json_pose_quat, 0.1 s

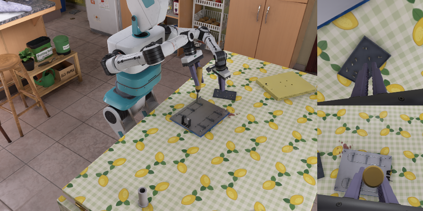R 427 49 250, 40 -5 -91, -14 -99 0, 31. L 447 355 43, 9 18 -98, -90 44 0, 9. Base. Camera 1045 -1211 1153, -46 65 -61, 82 57 -2
{"right": {"position": [0.427, 0.049, 0.250], "rotation": [0.013, 0.976, -0.070, 0.206], "gripper": 0.031}, "left": {"position": [0.447, 0.355, 0.043], "rotation": [0.088, -0.525, 0.845, 0.054], "gripper": 0.009}, "base": [0.000, 0.000, 0.000]}

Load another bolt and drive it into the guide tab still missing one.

{"right": {"position": [0.426, 0.049, 0.252], "gripper": 0.000}, "left": {"position": [0.446, 0.355, 0.050], "rotation": [0.109, -0.517, 0.846, 0.069], "gripper": 0.012}}
